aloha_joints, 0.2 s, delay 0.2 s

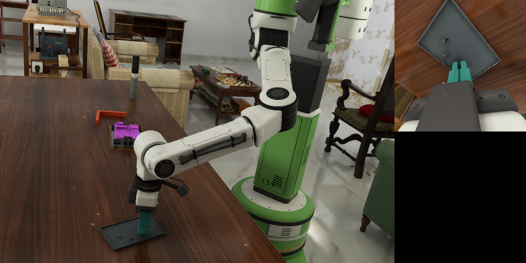R joints -37 74 103 67 -80 -72 20, 878 -6 24, 0 0 -100, -80 -60 0, 6. Torso joints 430. Base. Camera 1533 517 629, -79 -49 -36, -56 82 13
[-0.653, 1.287, 1.806, 1.166, -1.395, -1.249, 0.348, 0.06, 0.430, 0.000, 0.000, 0.000]

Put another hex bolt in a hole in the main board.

[-0.647, 1.299, 1.825, 1.163, -1.414, -1.236, 0.655, 0.00, 0.430, 0.000, 0.000, 0.000]
